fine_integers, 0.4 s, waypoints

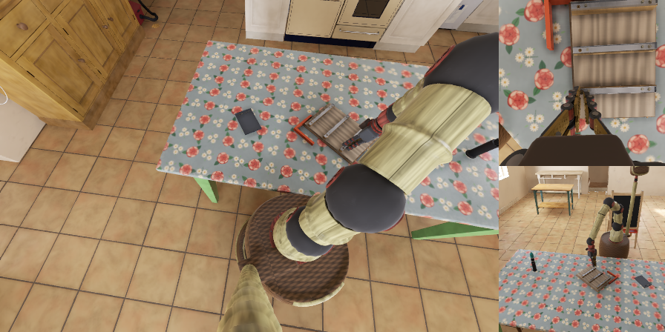R 321 -420 833, 17 10 -98, 40 -92 -2, 6. Base. Camera 30 167 1623, 38 -13 -91, -31 -95 0
32068,-41971,83347,-30036,-6269,-2821,590,0,0,0

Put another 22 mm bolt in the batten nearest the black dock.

32071,-42006,82893,-30113,-6204,-2737,0,44,66,2
